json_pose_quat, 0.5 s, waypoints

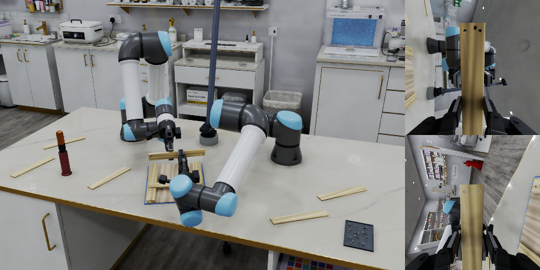R 535 28 205, 81 47 -34, -29 -17 -94, 48. L 552 81 191, -81 -47 34, 30 17 94, 36. Camera 1807 642 905, -85 -32 -41, -34 94 -2
{"right": {"position": [0.535, 0.028, 0.205], "rotation": [0.498, -0.709, 0.408, -0.287], "gripper": 0.048}, "left": {"position": [0.552, 0.081, 0.191], "rotation": [0.710, 0.497, -0.287, -0.409], "gripper": 0.036}}

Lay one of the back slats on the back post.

{"right": {"gripper": 0.038}, "left": {"position": [0.552, 0.080, 0.192], "gripper": 0.030}}
